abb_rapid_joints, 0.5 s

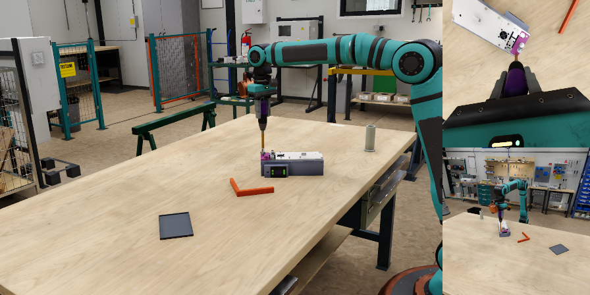R joints 14 14 81 -1 86 12, 776 -179 984, 0 0 -100, 43 90 0, 34. Base. Camera 190 1312 1361, 44 -85 -30, -89 -45 -5
MoveAbsJ [13.8,13.6,80.6,-0.9,85.8,11.8], vmax, fine, tool0;
g_MoveTo 34.4;
Set_base [0.0,0.0,0.0];

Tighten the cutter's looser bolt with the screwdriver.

MoveAbsJ [13.9,13.7,80.9,-0.6,85.5,11.6], vmax, fine, tool0;
g_MoveTo 1.2;
Set_base [0.0,-0.2,0.0];
